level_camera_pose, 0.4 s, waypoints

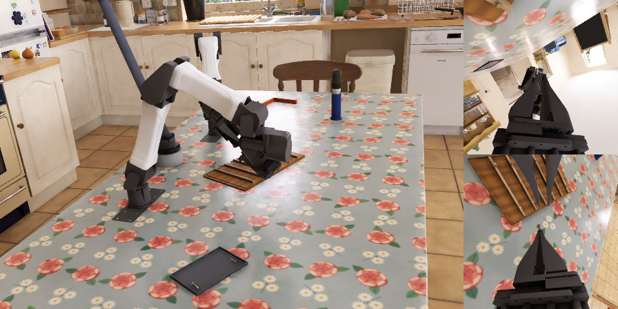R 30 512 1211, 23 68 70, 74 -59 33, 2. L 16 502 1270, 52 33 -79, 78 -56 27, 12. Camera 1389, -3 38 92, 100 7 0
R508628553523568570574441533002 L504625567552533421578444527012

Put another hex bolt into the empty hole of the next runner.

R509626559519563575577443529000
